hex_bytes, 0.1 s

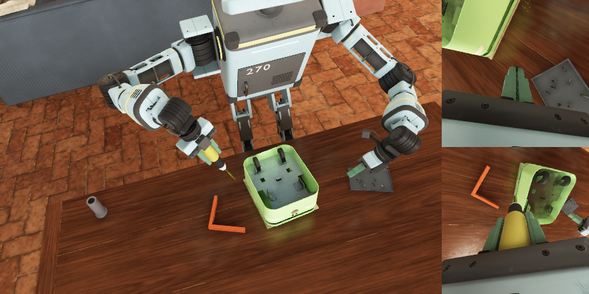R -131 795 626, 34 94 2, 69 -26 68, 36. L 330 999 658, -61 80 1, 68 50 54, 2. Base. Camera 1862, -10 77 63, 99 13 0

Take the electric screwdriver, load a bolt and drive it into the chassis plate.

7438C98707DC7D57FBC448177C5812836829672FFF800800800
